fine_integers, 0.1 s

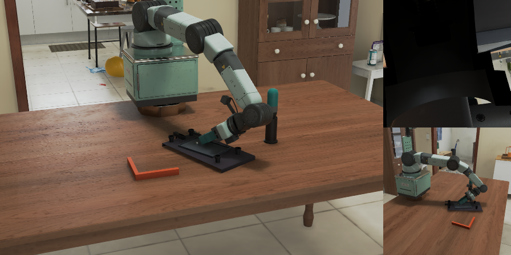R 443 29 35, -68 -51 -53, 60 -80 0, 15. Camera 1975 -529 685, -89 30 -35, 32 95 -1
44313,2882,3518,23720,7961,-13177,1521

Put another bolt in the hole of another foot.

44314,2893,3427,23720,7963,-13175,21
